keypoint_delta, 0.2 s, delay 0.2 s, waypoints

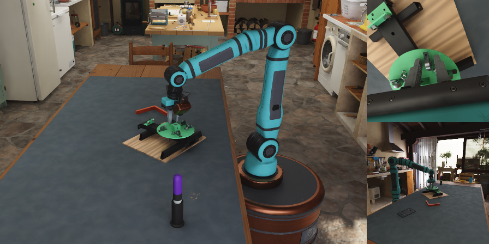R -42 743 1594, -5 100 6, 83 1 56, 26. Base. Camera 846, 0 43 90, 100 -1 0

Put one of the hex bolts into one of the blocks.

R500500500506501505493501496 B500500500
